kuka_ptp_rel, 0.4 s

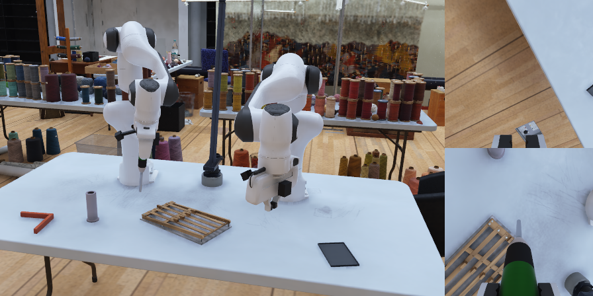R joints 29 -9 0 136 -4 69 -80, 426 -166 272, -21 -19 -96, -90 -35 26, 32. L joints 0 33 0 81 0 66 60, 771 355 267, 0 0 -100, -87 50 0, 12. Camera 1976 465 808, -93 -20 -30, -21 98 2

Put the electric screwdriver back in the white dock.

R: PTP_REL {A1 -6.33, A2 -7.88, A3 -5.44, A4 3.97, A5 -1.79, A6 -4.24, A7 1.87}
R: GRIP(0.3)
